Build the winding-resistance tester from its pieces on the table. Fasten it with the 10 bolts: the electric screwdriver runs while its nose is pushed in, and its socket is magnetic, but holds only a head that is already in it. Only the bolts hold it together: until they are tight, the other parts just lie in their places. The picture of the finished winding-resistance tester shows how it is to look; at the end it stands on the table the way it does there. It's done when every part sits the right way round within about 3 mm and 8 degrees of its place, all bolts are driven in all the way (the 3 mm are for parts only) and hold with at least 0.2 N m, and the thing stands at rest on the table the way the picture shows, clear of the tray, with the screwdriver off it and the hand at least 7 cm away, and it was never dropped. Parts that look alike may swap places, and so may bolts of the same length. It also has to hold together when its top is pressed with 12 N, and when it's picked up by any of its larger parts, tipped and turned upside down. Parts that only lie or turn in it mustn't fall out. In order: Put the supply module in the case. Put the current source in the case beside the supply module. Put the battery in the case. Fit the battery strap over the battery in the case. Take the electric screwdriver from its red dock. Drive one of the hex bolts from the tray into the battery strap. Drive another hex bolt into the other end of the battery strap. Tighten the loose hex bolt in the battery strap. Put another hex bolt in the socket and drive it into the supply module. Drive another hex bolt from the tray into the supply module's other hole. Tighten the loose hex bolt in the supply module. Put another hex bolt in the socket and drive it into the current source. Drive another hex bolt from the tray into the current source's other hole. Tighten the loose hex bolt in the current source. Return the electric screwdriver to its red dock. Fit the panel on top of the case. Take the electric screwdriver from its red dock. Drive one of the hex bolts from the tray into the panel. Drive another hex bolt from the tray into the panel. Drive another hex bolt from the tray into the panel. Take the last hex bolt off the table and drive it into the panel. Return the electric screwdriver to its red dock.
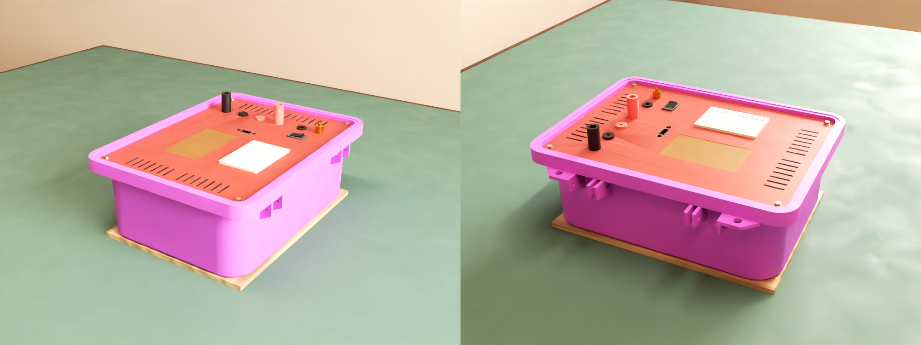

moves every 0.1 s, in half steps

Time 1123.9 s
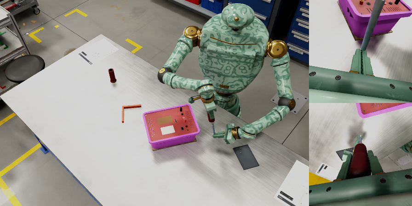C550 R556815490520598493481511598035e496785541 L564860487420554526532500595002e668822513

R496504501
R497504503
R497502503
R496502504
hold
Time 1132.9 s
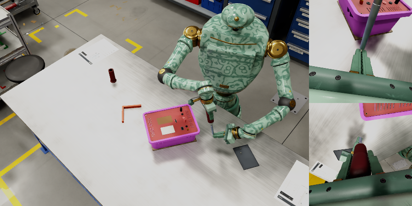C550 R555816490519598493471512595035e496787542 L565860487420554526532500595002e668822513

R500498503484426504500
R501498501483424503500e514530500
R501498501483424503500
R501498501484424504500
R500498503484426504500
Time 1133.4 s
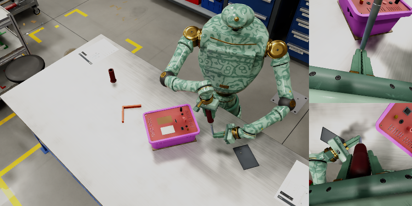C550 R555816490520598493413521545035e500792541 L565860487420554526532500595002e668823513

R500498503487444501500
R499498501494474500500
R500498500499494499500
R501498501
hold
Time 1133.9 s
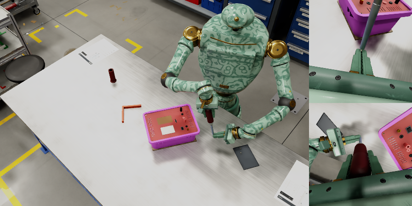C550 R555817490521598493404522520035e501795542 L565860487420554526532500595002e668823513

hold
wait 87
R501496501
R501494501
hold
hold
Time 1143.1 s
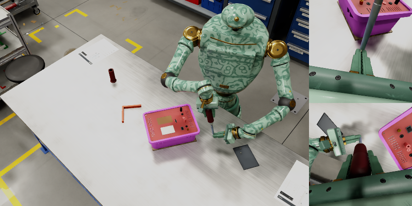C550 R555816490521598493405522520035e500794542 L565860487420553526532500595002e668823513

R499496501
hold
hold
hold
hold
hold
hold
hold
hold
hold
hold
hold
R501496501
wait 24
R500498500
R500500500
R503500500
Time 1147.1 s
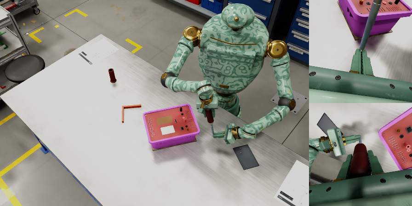C550 R555816490521598493405522520035e500795542 L565860487420554526532500595002e668823513

R504498501
R504498504
R500498506
R497500506
R494500503e503508503
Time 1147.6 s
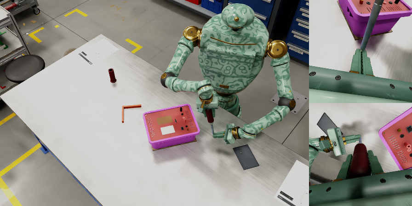C550 R555816490521597492405522520035e500795542 L565860487420554526532500595002e668823513

R496498499
R500498494
R503498497
R504498501
R503496503501516499500
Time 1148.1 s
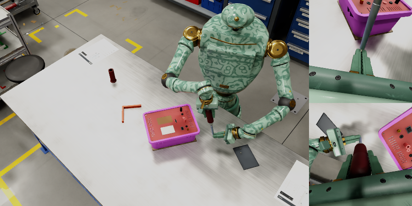C550 R555817490521598493404522520035e501795542 L565860487420554526531500595002e668822513

R501496501509546497500
R501498501513566496500
R501498501514574495500
R501498501514576495500e489484503
R501498501516576493500
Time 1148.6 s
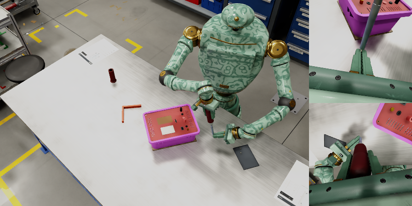C550 R555817490520598493428520566035e498790542 L565860487420554526532500595002e668822513

R501498499516576493500
R501498499514574495500
R501496501510556496500
R501496501506526497500
hold
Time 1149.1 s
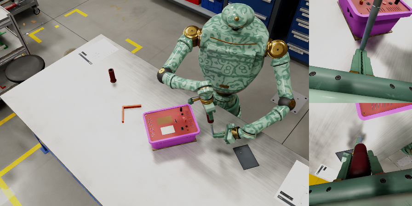C550 R555817490519598493480510598035e496785542 L565860487420553526532500595002e668822513

R501496501499500499500
hold
hold
hold
hold
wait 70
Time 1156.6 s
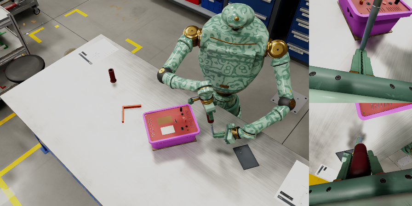C550 R555817490519598493480511597035e496785542 L565860487420553526532500595002e668822513

L499500501500500500514
L499500501500500500508
hold
L504504501497500497500
R499496501 L510510502494502497500
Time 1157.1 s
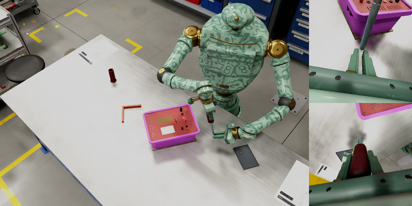C550 R555817490520598493480511597035e496785542 L565861487420555526532501595010e668822513

R497488503 L523514503485508493500
R496478501500498500500 L537516503475512485500
R490462504499490504500 L555512499465518478500
R484446507498480507500 L569506494457526472500
R474436508498468513500e497452491 L574496484454532467500
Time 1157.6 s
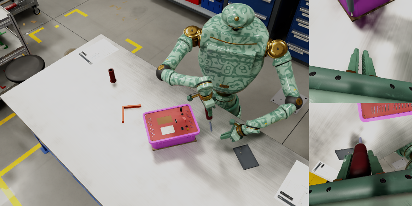C550 R552808491517598495470510595035e494779541 L579864487436575519549521584010e675818512

R464432509497456517500 L575490477453536462503
R457446508498448518500 L577486467454538461503
R455472508500446520500e491460503 L574486459458540460500
R460500505501454516500 L567492452464542457496
R469520502501466513500e490498507 L560498444468544456500
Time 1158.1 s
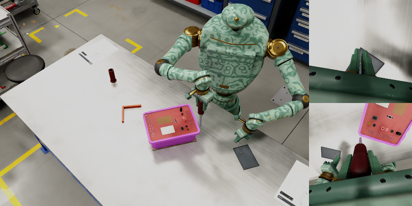C550 R542801492502600498431503572035e493769541 L598861476472596502584523549007e680807504

R480526503501478507500 L548508443472542457500
R493518501500490503500e496502504 L533520448477538459500
R499510501 L519530459482532464500
L509536472489524474500
L504534485495512486500
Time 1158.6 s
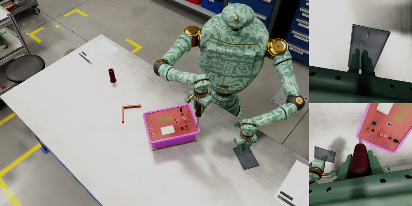C550 R540805492500600499426501567035e491771542 L604869465501599490598501520007e670804500

L502524493497504494500
L500512500499502499500
hold
hold
L500500500
hold
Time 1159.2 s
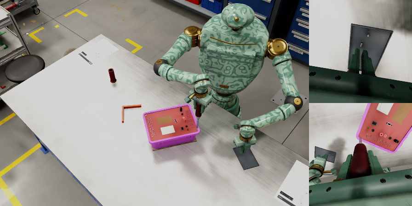C550 R540805492500600499426501567035e491770542 L604871464502599489598500519007e668806500

hold
hold
hold
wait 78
R500500500
R499502499
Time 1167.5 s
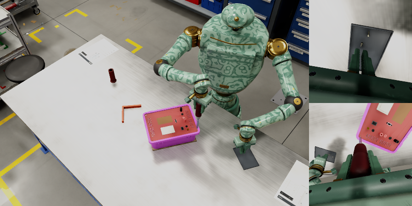C550 R540805492500600499426501567035e491771542 L604871464502599489598500519007e668806500

R494504497
R494506497
R496506499
R500506500
R501504501
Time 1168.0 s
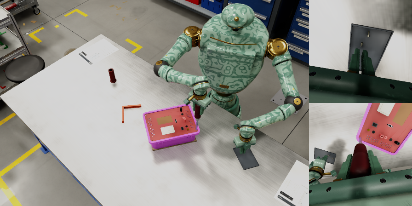C550 R539807491500600499426501567035e491773542 L604871464502599489598500519007e668806500

R501502501
R501502501
hold
R501500501
hold
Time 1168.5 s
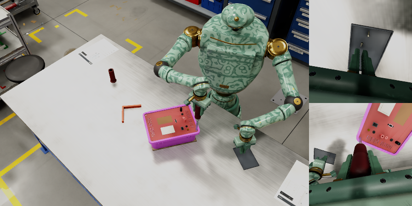C550 R539809491500600499426501567035e492774542 L604871464502599489598500519007e668806500

R501498504
R501498504
R501500501
R501500501
R501500501
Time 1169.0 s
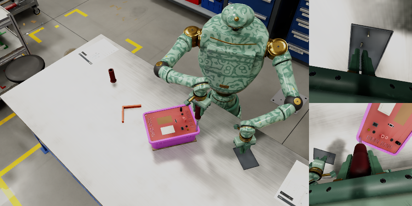C550 R539809492500600499426501567035e492774542 L604871464502599489598500519007e668806500

R501496501
hold
hold
hold
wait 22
R499498501
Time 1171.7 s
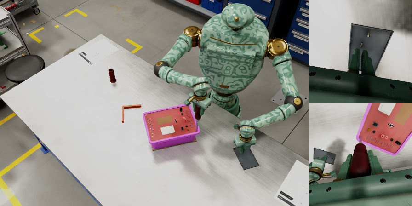C550 R539809491500600499426501567035e492774542 L604871464502599489598500519007e668806500

hold
R497498503
hold
R500498500
R501498499
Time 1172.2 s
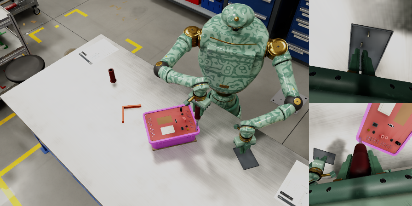C550 R539810491500600499426501567035e491774543 L604871464502599489598500519007e668806500

R503496497
R504496499
R504496501
R503496506
R500496506
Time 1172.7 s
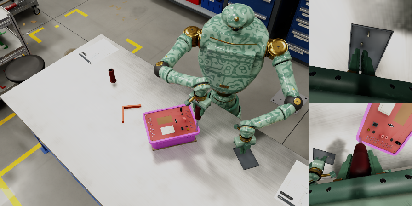C550 R539809492499600499426500567035e492774542 L604871464502599489598500519007e668806500

R499498504
R497498503
R497498500
R499496499
R501496499
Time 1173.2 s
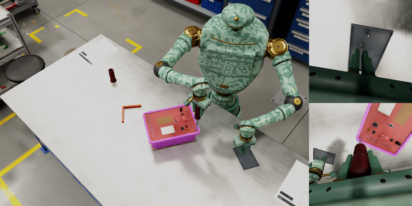C550 R539810491500600499426501567035e491774543 L604871464502599489598500519007e668806500

R503498500
R501500501
R501500501
R500500500
R500500500
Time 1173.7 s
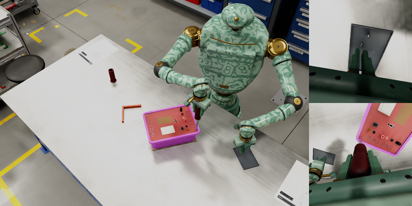C550 R539810491500600499426501567035e492775542 L604871464502599489598500519007e668806500

R501500501
R501500501
R501502501
hold
R500504500
R500506500
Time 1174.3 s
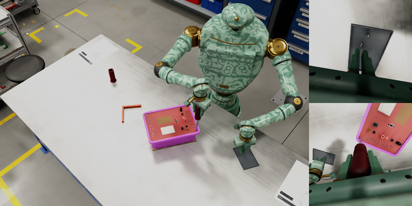C550 R539811491500600499426500567035e492775542 L604871464502599489598500519007e668806500

R500496500
hold
hold
hold
R501498501
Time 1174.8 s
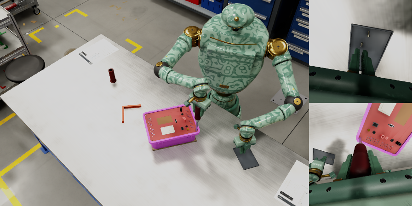C550 R539811491500600499426500567035e492775542 L604871464502599489598500519007e668806500

hold
hold
hold
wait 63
R499498499 L500504503
L500508503
